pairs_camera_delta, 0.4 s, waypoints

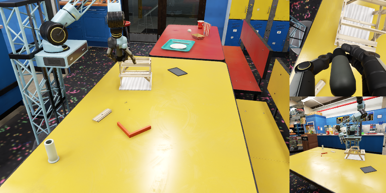R -161 -234 1400, -1 63 77, 99 -8 9, 25, tips 0 -22 175, 30 17 178, 0 27 178, -30 95 176. Base. Camera 729, -1 -87 -49

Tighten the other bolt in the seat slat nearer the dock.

position x=+136 y=-33 z=+11 rotation rx=-14.7 ry=-0.9 rz=-0.1 grip=-15 thumb thumb_x=+0 thumb_y=+24 thumb_z=-11 index index_x=+0 index_y=-22 index_z=-10 middle middle_x=+0 middle_y=-21 middle_z=-7 ring ring_x=+0 ring_y=+0 ring_z=+0 | base forward=+0 left=+0 turn_left=+0.0
